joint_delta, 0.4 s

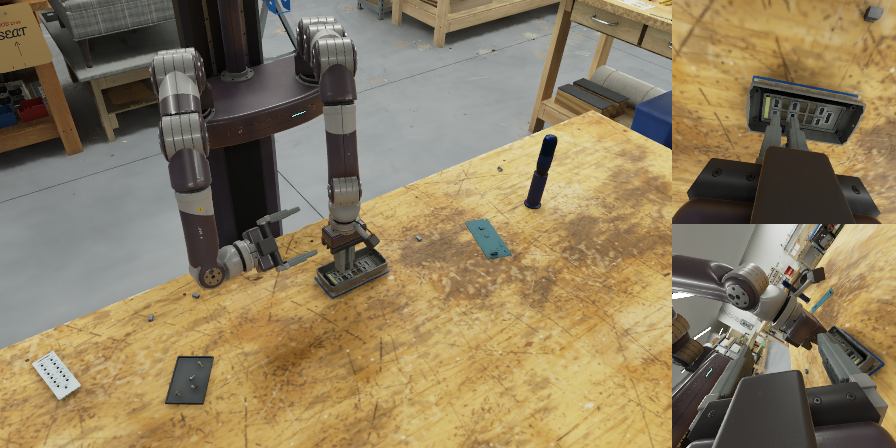R joints 19 69 29 64 -108 -96 62, 462 -101 946, 1 100 0, 70 0 -71, 92. L joints -24 74 -8 87 0 27 -156, 487 -6 817, 0 0 -100, 0 100 0, 13. Torso joints 767. Base. Camera 1296 -536 1767, -65 41 -65, 53 85 0

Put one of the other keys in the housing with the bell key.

L499527508480500485501487
